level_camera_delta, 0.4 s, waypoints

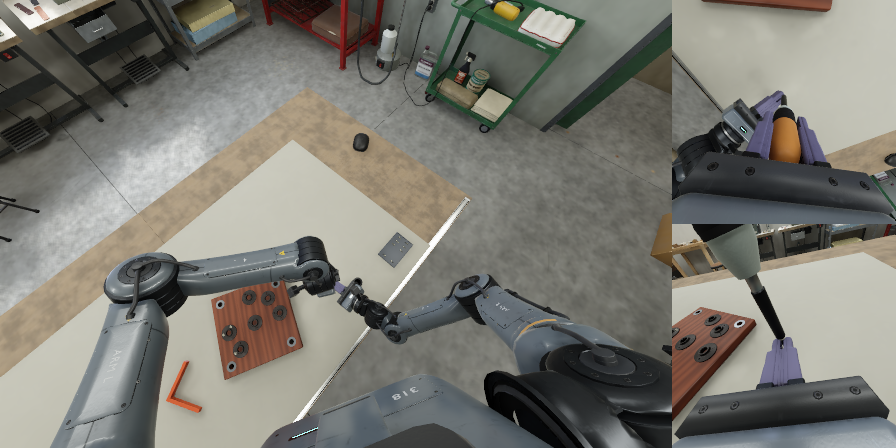R -15 901 104, -73 39 56, 61 0 79, 3. L -31 758 98, 5 99 11, -22 -10 97, 31. Base. Camera 1022, 0 93 36, 100 0 0

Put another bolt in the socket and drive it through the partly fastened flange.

R500499500500499501497 L508499514490549508469 B500500500
